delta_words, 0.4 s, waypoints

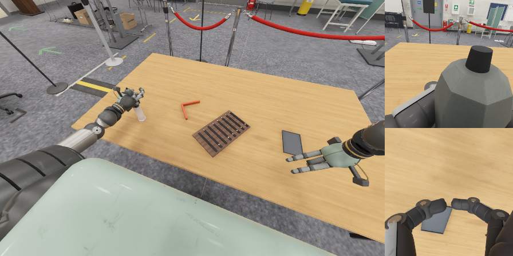R 486 506 168, 0 100 0, -100 0 -1, 5, tips 0 -12 129, 23 102 129, 0 11 130, -23 102 129. L -293 467 589, 42 1 91, 91 0 -42, 0, tips 0 5 140, 23 33 49, 0 18 74, -23 33 49. Base. Head 20 55. Camera 637, 0 82 57, 100 0 0

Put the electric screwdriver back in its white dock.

R right 0 open 1t500500500i500500500m500500500r500500500 L right 1 down 6 tipaway 0t500492497i493455472m507472447r507452471 B500500500
